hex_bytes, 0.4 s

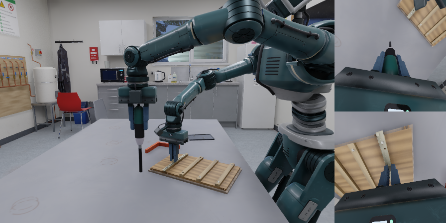R 24 362 850, 1 100 1, -85 0 52, 7. L -89 171 658, 0 100 0, 100 0 -8, 30. Base. Camera 404, 0 19 98, 100 1 0

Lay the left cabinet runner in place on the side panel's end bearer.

8147EC7F87FE81B7E9FFF800800800800800800FFF800800800
